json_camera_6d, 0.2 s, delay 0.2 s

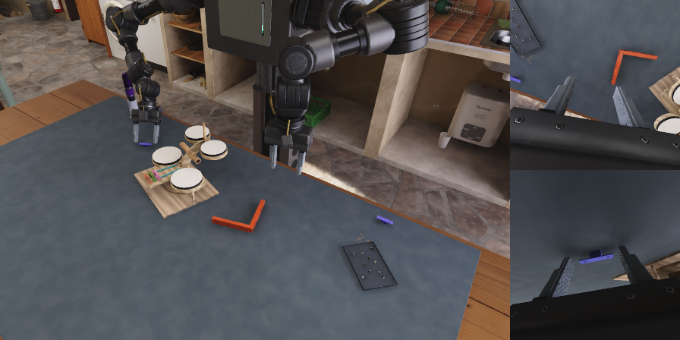R -442 -121 1439, -6 100 6, 99 7 -8, 70. L 82 -10 928, -1 78 62, -93 -24 29, 60. Camera 823, 0 -78 -62
{"right": {"position": [-0.442, -0.121, 1.439], "rotation": [0.084, -0.059, 0.995, 0.995, 0.068, -0.080], "gripper": 0.070}, "left": {"position": [0.082, -0.010, 0.928], "rotation": [-0.377, 0.573, -0.728, -0.926, -0.241, 0.290], "gripper": 0.060}}

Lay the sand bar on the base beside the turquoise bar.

{"right": {"position": [-0.442, -0.115, 1.440], "rotation": [0.084, -0.053, 0.995, 0.995, 0.067, -0.080], "gripper": 0.068}, "left": {"position": [0.082, -0.010, 0.928], "rotation": [-0.377, 0.573, -0.728, -0.926, -0.240, 0.290], "gripper": 0.060}}
